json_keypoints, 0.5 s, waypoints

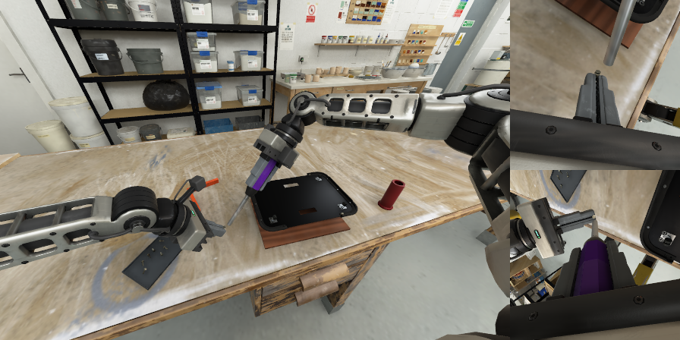R 436 -147 210, -17 64 -75, 20 -73 -66, 29. L 415 -39 100, 17 -61 -78, -97 -26 -1, 2. Base. Head -20 35. Camera 123 -30 484, 77 -28 -57, -34 -94 0
{"right": {"points": [455.7, -223.7, 299.9, 430.8, -129.6, 225.5, 440.4, -165.0, 193.5]}, "left": {"points": [394.8, 33.5, 193.5, 404.4, -42.0, 100.1, 425.3, -36.4, 100.2]}, "base": [0.0, 0.0, 0.000], "head": [-0.351, 0.612]}

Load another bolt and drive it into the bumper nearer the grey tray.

{"right": {"points": [458.3, -220.7, 297.3, 436.3, -137.0, 213.6, 440.3, -151.7, 200.3]}, "left": {"points": [394.8, 33.6, 193.5, 405.2, -41.6, 100.0, 424.6, -36.4, 100.1]}, "base": [0.0, -0.1, 0.000], "head": [-0.349, 0.612]}
